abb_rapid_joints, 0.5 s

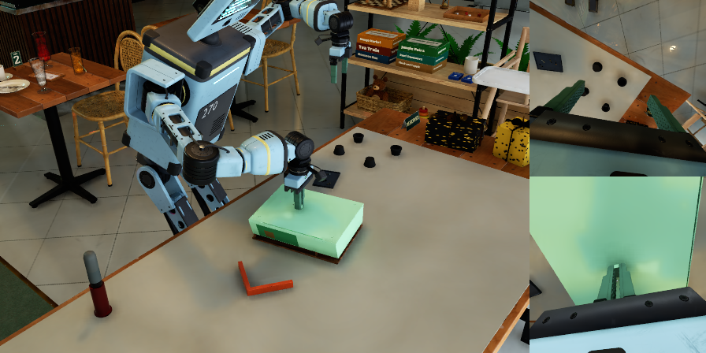R joints 96 39 -85 98 -104 86 61, 503 -193 102, 0 0 -100, -4 -100 0, 8. L joints 5 108 22 112 107 -87 28, 400 446 296, 0 0 -100, 0 100 0, 110. Torso joints 439. Base. Camera 1085 -1531 1060, -40 76 -51, 90 44 -4
T_ROB_R: MoveAbsJ [96.3,39.4,-85.2,98.2,-103.6,86.1,60.9], vmax, fine, tool0;
T_ROB_R: g_MoveTo 7.6;
T_ROB_L: MoveAbsJ [5.2,108.0,21.9,112.4,107.1,-86.5,28.1], vmax, fine, tool0;
T_ROB_L: g_MoveTo 110.0;
Set_torso [439.2];
Set_base [0.0,0.0,0.0];

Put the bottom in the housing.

T_ROB_R: MoveAbsJ [95.9,39.6,-85.2,99.1,-104.1,86.0,61.6], vmax, fine, tool0;
T_ROB_R: g_MoveTo 0.4;
T_ROB_L: MoveAbsJ [5.3,107.9,21.9,112.5,107.0,-86.7,28.1], vmax, fine, tool0;
Set_base [0.1,-0.2,0.0];
